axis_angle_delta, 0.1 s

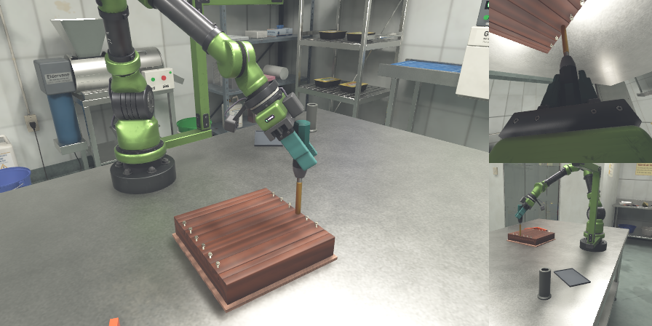R 450 146 174, 46 39 -80, -65 76 0, 32. Camera 847 -312 432, -72 56 -41, 62 78 -2

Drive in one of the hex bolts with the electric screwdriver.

position: 0.0 0.0 0.3; rotation: -0.45 -0.81 -0.39 0.2; gripper: 0.0
